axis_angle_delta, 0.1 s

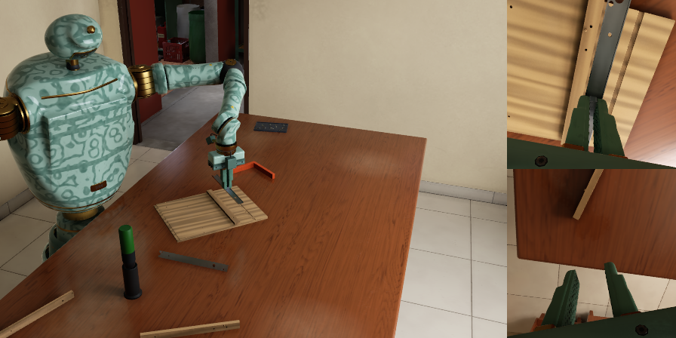R 557 -562 93, 1 0 -100, 69 72 0, 30. L 449 301 88, 0 0 -100, 33 94 0, 7. Base. Camera 1594 -774 937, -62 65 -45, 72 69 1

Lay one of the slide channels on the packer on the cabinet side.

right position: 0.0 0.0 0.0; rotation: 0.80 -0.56 -0.21 0.1
left position: 0.8 -1.3 -1.7; rotation: 0.50 -0.41 0.76 0.7; gripper: 0.0
